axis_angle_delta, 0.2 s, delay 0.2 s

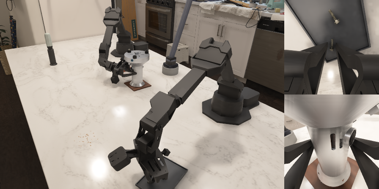R 264 35 84, -63 77 -13, 78 63 -1, 61. L 569 608 19, -1 0 -100, 18 98 -1, 15. Camera 831 974 565, -47 -73 -49, -84 54 0

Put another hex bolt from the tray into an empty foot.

right gripper: 5.6
left position: 0.0 0.0 0.1; gripper: 0.4
